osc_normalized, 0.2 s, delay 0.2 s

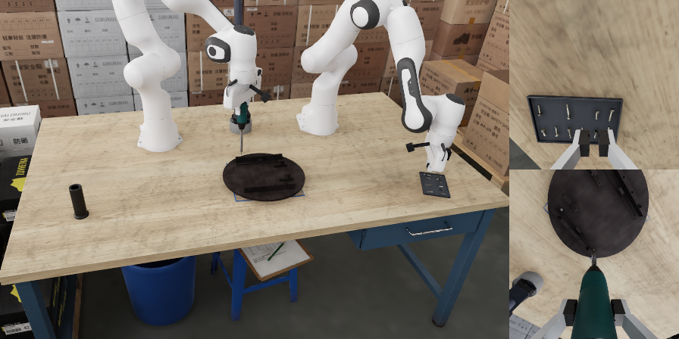R 311 -73 259, 1 0 -100, 72 -69 1, 36. L 530 612 62, -1 -6 -100, -91 41 -1, 9. Camera 1710 -427 961, -80 23 -56, 26 97 4

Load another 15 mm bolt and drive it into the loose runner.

[0.004, 0.000, -0.053, 0.000, 0.000, 0.000, 0.33, 0.003, 0.010, -0.050, 0.000, -0.002, -0.009, 0.76]
